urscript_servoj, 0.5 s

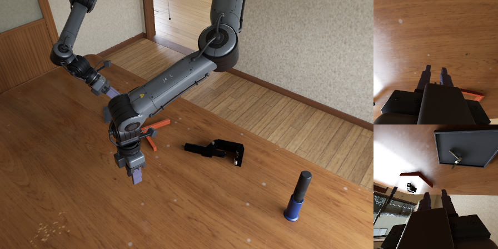R joints 13 33 -44 80 -75 -6 133, 256 -110 863, -35 64 -68, -58 -72 -38, 30. L joints 53 30 -79 60 -66 -22 96, 511 246 879, 0 0 -100, -29 -96 0, 27. Torso joints 779. Base. Camera 901 782 1664, -58 -48 -66, -63 77 0
servoj([0.2201, 0.5766, -0.7645, 1.3907, -1.3018, -0.1004, 2.3153]) # right
rq_move(175) # right
servoj([0.9233, 0.5174, -1.3742, 1.0472, -1.1483, -0.3926, 1.6675]) # left
rq_move(183) # left
set_torso([0.779])
set_base([0.000, 0.000, 0.0000])

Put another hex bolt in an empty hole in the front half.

servoj([0.4047, 0.5845, -1.0408, 1.1111, -1.2818, 0.1772, 2.6580]) # right
